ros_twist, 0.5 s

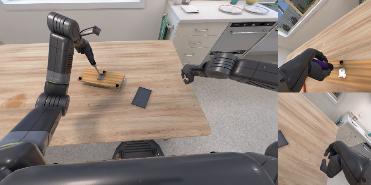R 441 -286 143, 0 0 -100, 100 0 0, 2, tips 18 34 107, 18 60 108, 7 43 74, -10 40 66, -21 39 60. L 584 250 204, -6 2 -100, -97 -25 6, 22, tips 20 -28 124, 24 -65 125, 6 -65 124, -10 -43 56, -22 -42 51. Base. Head -3 53. Camera 105 -6 561, 54 -3 -84, -6 -100 0

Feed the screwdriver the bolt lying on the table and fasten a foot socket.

right_twist: {linear: {x: 0.001, y: 0.000, z: 0.000}, angular: {x: 0.00, y: 0.00, z: 0.00}}
right_gripper: {position: 0.003}
right_thumb: {thumb_x: 0.000, thumb_y: 0.000, thumb_z: 0.000}
right_index: {index_x: 0.000, index_y: 0.000, index_z: 0.000}
right_middle: {middle_x: 0.000, middle_y: 0.000, middle_z: 0.000}
right_ring: {ring_x: 0.000, ring_y: 0.000, ring_z: 0.000}
right_little: {little_x: 0.000, little_y: 0.000, little_z: 0.000}
left_twist: {linear: {x: 0.000, y: -0.002, z: 0.008}, angular: {x: 0.03, y: 0.05, z: 0.00}}
left_gripper: {position: 0.028}
left_thumb: {thumb_x: 0.005, thumb_y: 0.051, thumb_z: 0.015}
left_index: {index_x: 0.005, index_y: -0.028, index_z: 0.006}
left_middle: {middle_x: -0.001, middle_y: -0.023, middle_z: 0.007}
left_ring: {ring_x: 0.000, ring_y: 0.000, ring_z: 0.000}
left_little: {little_x: 0.000, little_y: 0.000, little_z: 0.000}
cmd_vel: {linear: {x: 0.000, y: 0.000}, angular: {z: 0.000}}
head: {pan: 0.00, tilt: 0.00}
